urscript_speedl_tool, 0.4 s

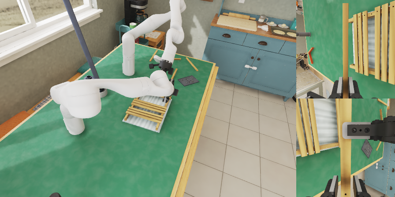R 159 664 784, 28 70 66, 28 -71 64, 24. L 99 666 846, -28 71 -65, 28 71 65, 7. Camera 889, 4 67 74, 100 -5 0

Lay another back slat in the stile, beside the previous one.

speedl(in_tool([0.001, -0.001, 0.001, -0.01, 0.00, 0.00]), a=5) # right
rq_move(218) # right
speedl(in_tool([0.000, 0.000, 0.000, 0.00, 0.00, 0.00]), a=5) # left
rq_move(233) # left
